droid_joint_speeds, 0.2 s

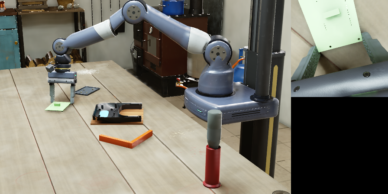R joints 26 69 42 12 69 90, 653 -238 16, 10 17 -98, 86 -51 0, 75. Torso joints 430. Base. Camera 966 1583 604, -34 -89 -30, -94 35 -1

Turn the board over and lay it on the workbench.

[-0.08, -0.02, 0.03, -0.21, -0.05, 0.14, 0.33, 0.000, 0.000, 0.000, 0.00]
